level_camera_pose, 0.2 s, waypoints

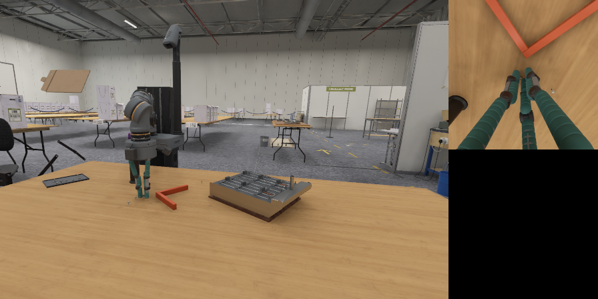R -283 313 733, 1 100 2, 75 0 -66, 14. Base. Camera 1086, 0 19 98, 100 -2 0
R429578433501600502575500434014 B500500500

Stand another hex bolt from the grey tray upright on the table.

R429578433501600502575500434009
